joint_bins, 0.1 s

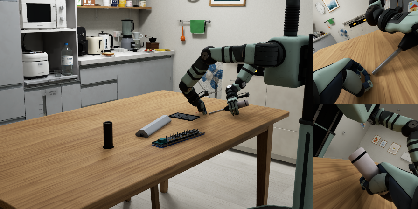R joints 89 22 28 85 -28 -54 -95, 338 -49 786, -49 32 -81, -22 85 48, 0, tips 13 40 101, 18 43 103, 4 30 98, -10 38 99. L joints 91 -3 -2 58 -52 -21 -23, 504 8 761, -40 -23 -89, -49 87 0, 0, tips 15 -34 90, 16 -45 91, 6 -37 53, -9 -36 48. Torso joints 714. Base. Camera -705 1867 1326, 63 -74 -23, -76 -65 1

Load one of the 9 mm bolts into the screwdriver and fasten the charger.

128 128 128 128 128 128 128 0 128 128 128 128 128 128 128 128 128 128 128 128 128 128 128 128 128 128 128 0 128 128 128 128 128 128 128 128 128 128 128 128 128 128 128 128
